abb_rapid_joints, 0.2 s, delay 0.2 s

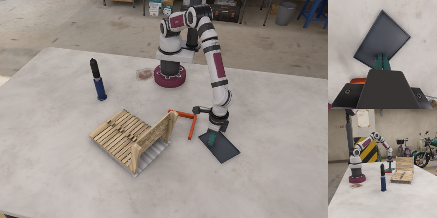R joints -32 54 83 -13 51 -55, 399 252 15, -1 -1 -100, 96 -27 -1, 2. Camera 993 191 765, -69 -16 -70, -22 98 -1
MoveAbsJ [-32.4,54.0,82.9,-13.3,50.7,-55.2], vmax, fine, tool0;
g_MoveTo 1.7;

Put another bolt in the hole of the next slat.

MoveAbsJ [-33.6,55.9,77.1,-14.6,55.2,-55.5], vmax, fine, tool0;
g_MoveTo 0.3;
